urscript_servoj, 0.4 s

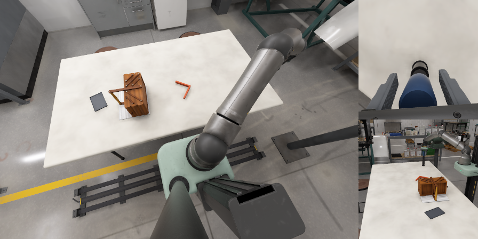R joints 49 59 -24 61 37 71 58, 418 -544 178, 18 18 -97, 70 -72 0, 60. Torso joints 567. Base. Camera -11 134 795, 39 -11 -91, -28 -96 0
servoj([0.8472, 1.0309, -0.4114, 1.0732, 0.6415, 1.2318, 1.0200])
rq_move(115)
set_torso([0.567])
set_base([0.000, 0.000, 0.0000])

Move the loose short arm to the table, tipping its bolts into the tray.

servoj([0.8489, 1.0279, -0.4114, 1.0709, 0.6406, 1.2384, 1.0216])
set_base([0.000, 0.000, -0.0002])
